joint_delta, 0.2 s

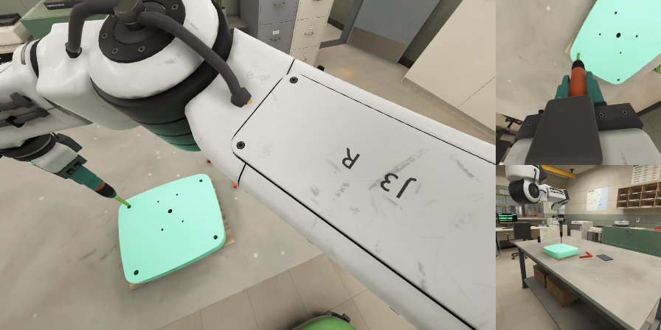R joints -23 96 -109 57 106 -77 118, 829 470 1001, 0 1 -100, -65 -76 -1, 30. Torso joints 455. Base. Head -20 56. Camera 509 171 1364, 52 -19 -83, -34 -94 0

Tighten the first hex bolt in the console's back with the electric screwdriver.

R501495499504496506504471
